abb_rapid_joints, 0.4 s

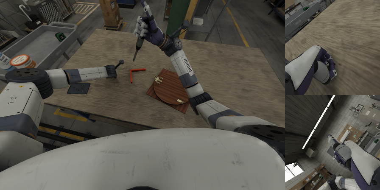R joints 37 19 -22 92 139 -52 13, 530 -35 425, -53 76 38, 85 42 32, 0, tips 68 94 79, 22 37 68, 6 32 60, -11 29 58, -27 37 69. L joints 75 26 -108 79 35 -63 121, 662 152 -5, 15 -17 -97, -78 -62 -2, 0, tips 18 -40 106, 19 -53 108, 7 -43 73, -10 -40 66, -21 -39 59. Torso joints 674. Base. Camera 116 -9 608, 49 -6 -87, -13 -99 0
T_ROB_R: MoveAbsJ [36.7,19.0,-21.7,91.9,138.6,-51.6,12.8], vmax, fine, tool0;
T_ROB_R: g_MoveTo 0.0;
T_ROB_R: Set_thumb [68.0,93.7,79.5];
T_ROB_R: Set_index [21.5,37.2,68.1];
T_ROB_R: Set_middle [5.6,31.8,60.3];
T_ROB_R: Set_ring [-11.0,29.4,58.1];
T_ROB_R: Set_little [-27.3,37.2,68.9];
T_ROB_L: MoveAbsJ [75.0,26.4,-108.4,79.0,35.4,-62.8,121.0], vmax, fine, tool0;
T_ROB_L: g_MoveTo 0.0;
T_ROB_L: Set_thumb [17.7,-39.9,105.8];
T_ROB_L: Set_index [19.0,-53.1,107.8];
T_ROB_L: Set_middle [6.5,-43.3,73.5];
T_ROB_L: Set_ring [-9.8,-40.2,65.6];
T_ROB_L: Set_little [-21.5,-39.1,59.3];
Set_torso [673.8];
Set_base [0.0,0.0,0.0];

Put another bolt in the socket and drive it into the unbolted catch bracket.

T_ROB_R: MoveAbsJ [36.8,19.1,-21.7,91.9,138.6,-51.6,12.7], vmax, fine, tool0;
T_ROB_R: Set_thumb [63.8,96.0,79.7];
T_ROB_R: Set_index [21.7,38.4,63.7];
T_ROB_R: Set_middle [4.7,35.7,56.4];
T_ROB_R: Set_ring [-11.9,32.1,54.6];
T_ROB_R: Set_little [-27.5,38.1,66.1];
T_ROB_L: MoveAbsJ [76.0,27.0,-107.7,80.1,36.2,-63.8,120.1], vmax, fine, tool0;
T_ROB_L: Set_thumb [17.8,-42.2,104.5];
T_ROB_L: Set_index [19.0,-49.9,106.5];
T_ROB_L: Set_middle [6.6,-43.4,68.3];
T_ROB_L: Set_ring [-9.7,-40.2,60.3];
T_ROB_L: Set_little [-20.9,-39.1,55.1];
Set_base [0.1,0.3,0.0];
